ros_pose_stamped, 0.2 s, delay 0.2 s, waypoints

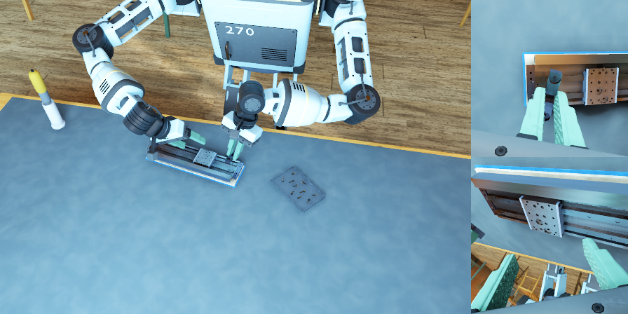R 437 -144 87, -37 53 -77, -11 -84 -53, 76. L 461 -6 92, 18 -22 -96, -41 -90 13, 12. Base. Camera 1236 161 1013, -63 -13 -76, -19 98 -1
right_pose: {position: {x: 0.4367, y: -0.1438, z: 0.0875}, orientation: {x: -0.940, y: 0.000, z: 0.197, w: 0.280}}
right_gripper: {position: 0.0758}
left_pose: {position: {x: 0.4606, y: -0.0059, z: 0.0922}, orientation: {x: 0.969, y: -0.202, z: 0.110, w: 0.091}}
left_gripper: {position: 0.0121}
base: {forward: 0.0000, left: 0.0000, turn_left: 0.000}

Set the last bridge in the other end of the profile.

right_pose: {position: {x: 0.4374, y: -0.1429, z: 0.0874}, orientation: {x: -0.939, y: -0.002, z: 0.195, w: 0.282}}
left_pose: {position: {x: 0.4600, y: 0.0080, z: 0.0707}, orientation: {x: 0.994, y: -0.108, z: 0.014, w: 0.003}}
left_gripper: {position: 0.0000}
base: {forward: 0.0000, left: -0.0005, turn_left: 0.000}
